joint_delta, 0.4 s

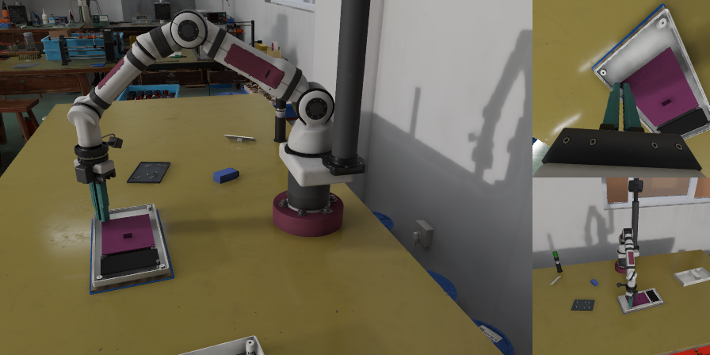R joints 7 53 80 -14 55 -74, 479 -61 797, 0 0 -100, -79 62 0, 5. Camera 314 918 1303, -20 -89 -41, -97 22 0

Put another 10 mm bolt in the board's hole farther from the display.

R501502500503496352495
